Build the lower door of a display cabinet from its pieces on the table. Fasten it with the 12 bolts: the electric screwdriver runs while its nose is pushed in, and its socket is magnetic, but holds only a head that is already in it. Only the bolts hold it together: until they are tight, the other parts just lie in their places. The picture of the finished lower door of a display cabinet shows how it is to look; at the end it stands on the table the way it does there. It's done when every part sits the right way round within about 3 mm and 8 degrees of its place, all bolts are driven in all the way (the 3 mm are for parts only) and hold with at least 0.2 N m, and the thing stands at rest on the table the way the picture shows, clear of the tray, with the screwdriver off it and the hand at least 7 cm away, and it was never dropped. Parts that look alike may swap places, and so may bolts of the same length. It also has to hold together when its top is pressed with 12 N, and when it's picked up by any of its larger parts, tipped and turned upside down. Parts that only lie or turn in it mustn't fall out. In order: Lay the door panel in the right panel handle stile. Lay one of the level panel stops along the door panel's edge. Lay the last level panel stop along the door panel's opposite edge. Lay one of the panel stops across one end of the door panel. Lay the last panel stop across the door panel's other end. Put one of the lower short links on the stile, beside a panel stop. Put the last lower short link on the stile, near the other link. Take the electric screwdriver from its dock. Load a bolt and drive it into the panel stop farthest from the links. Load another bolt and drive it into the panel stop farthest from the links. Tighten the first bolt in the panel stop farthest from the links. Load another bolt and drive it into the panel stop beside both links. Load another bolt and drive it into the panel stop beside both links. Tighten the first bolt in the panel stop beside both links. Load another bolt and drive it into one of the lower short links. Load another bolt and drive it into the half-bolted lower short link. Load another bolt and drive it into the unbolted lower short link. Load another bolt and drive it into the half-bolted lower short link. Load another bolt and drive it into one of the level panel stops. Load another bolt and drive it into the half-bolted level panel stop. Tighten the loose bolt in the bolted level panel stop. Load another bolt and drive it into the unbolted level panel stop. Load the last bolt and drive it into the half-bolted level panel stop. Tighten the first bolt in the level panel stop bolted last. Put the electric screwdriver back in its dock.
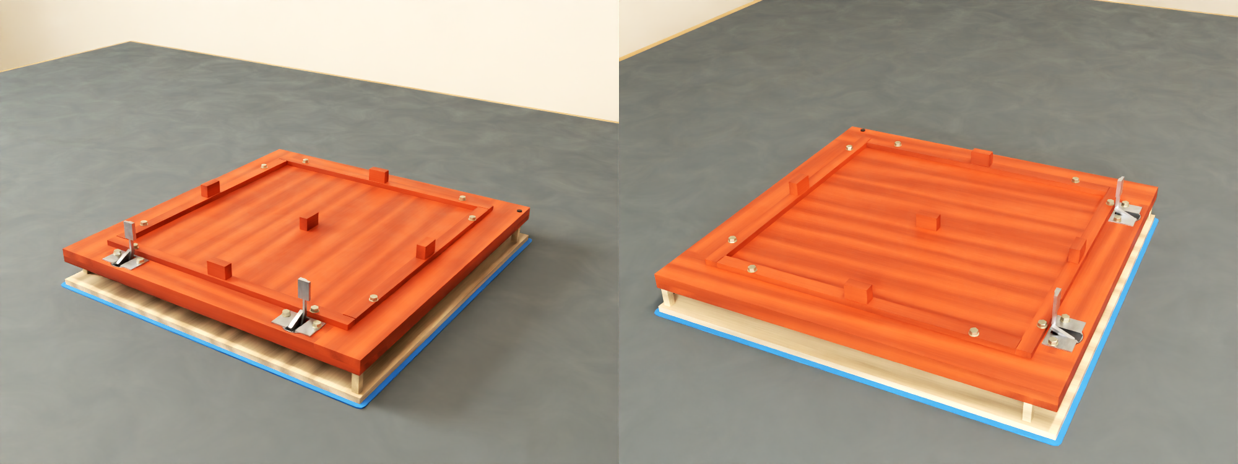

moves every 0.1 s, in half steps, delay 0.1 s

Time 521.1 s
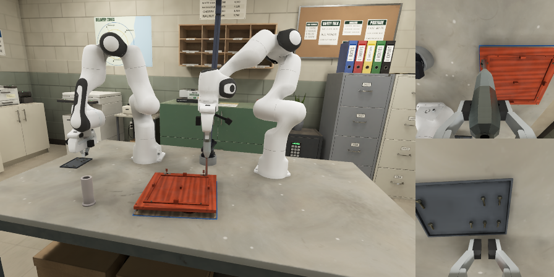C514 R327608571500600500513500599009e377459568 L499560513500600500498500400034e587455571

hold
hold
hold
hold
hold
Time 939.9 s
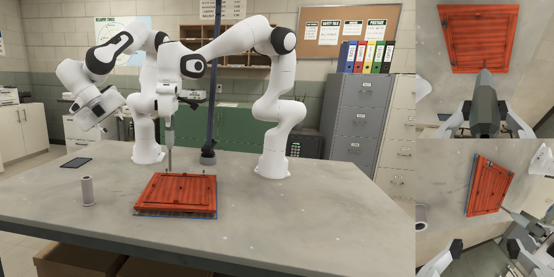C514 R408545484564576498573439531062e419452583 L464539473498600500498500400034e566456529

R558504480457464468500
R558502480455466468500
R559502482453468471500
R561502482453472471500
R561504484451474469500
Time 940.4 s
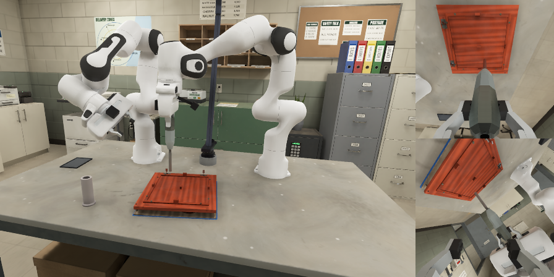C514 R424545479584555497538446575062e412451576 L464539473498600500498500400034e566456529

R559504484449478469500
R559504484447480469500
R559502486451484473500
R559504488457488474500
R556504492466492479500
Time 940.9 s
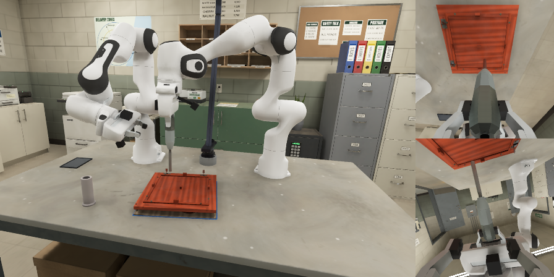C514 R440546475596529497509481598062e407453566 L464539473498600500498500400034e566456529

R548508495477494486500
R536504496487498493500
R522504500
R512502501
hold
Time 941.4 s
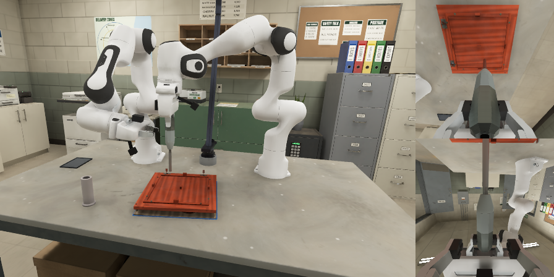C514 R451547473598517497503501600062e406454561 L464539473498600500498500400034e566456529

hold
R500500500
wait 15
R500500500500500500492
R506500499
R512502499
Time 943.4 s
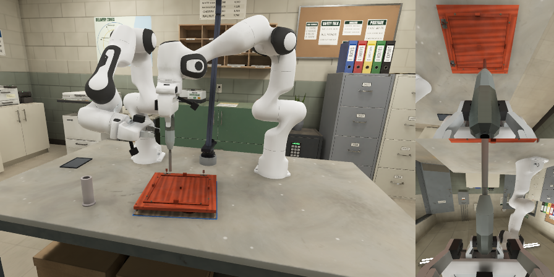C514 R451547473598518497503500600058e406454561 L464539473498600500498500400034e566456529

R524504500500498500500
R532506499
R538508498
R538508498
R536506498
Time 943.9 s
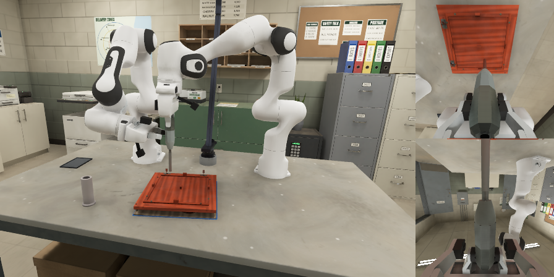C514 R459549473598518498502500600054e407455559 L464539473498600500498500400034e566456529

R532506499
R526504501
R518504500
R510502499
R508502499
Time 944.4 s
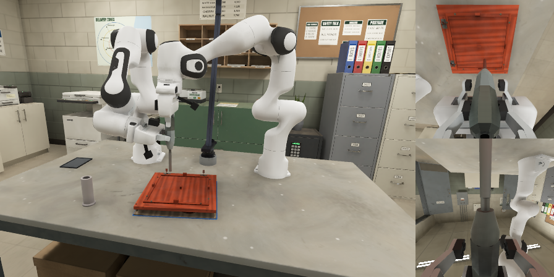C514 R466550473598518498502500600054e408455558 L464539473498600500498500400034e566456529

hold
hold
R500500500500500500460
R500500500500500500460
R500500500500500500460
R500500500500500500460
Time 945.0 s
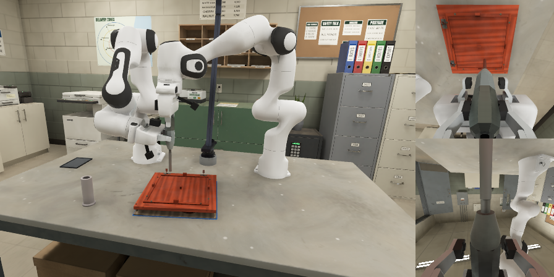C514 R467550473598518498502500600047e409455557 L464539473498600500498500400034e566456529

R498500500500500500466
hold
hold
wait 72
L500500500500500500522
hold
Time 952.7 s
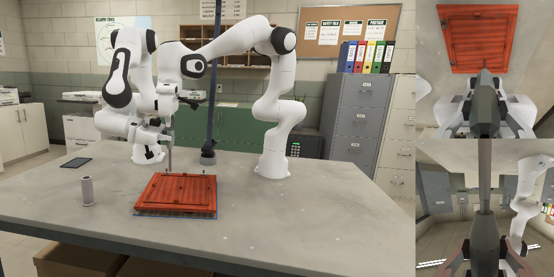C514 R466550473598518498502500600034e409455557 L464539473498600500498500400034e566456529

R500498500
hold
L500498500
L500490500
L502480500
